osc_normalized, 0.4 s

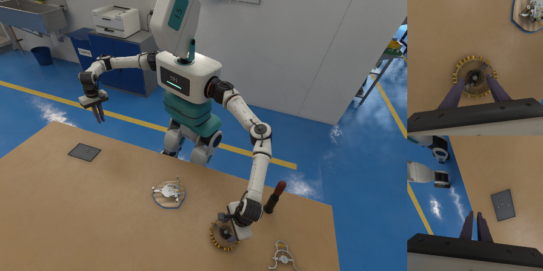R 439 -291 153, 0 0 -100, 100 -9 0, 12. L 442 589 48, -3 -20 -98, -59 -79 18, 66. Base. Camera 851 700 954, -60 -41 -68, -62 78 7

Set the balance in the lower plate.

[0.000, 0.000, 0.000, 0.000, 0.000, 0.000, 0.82, -0.002, -0.008, -0.047, 0.005, 0.013, 0.000, -0.03, 0.000, 0.000, 0.000]
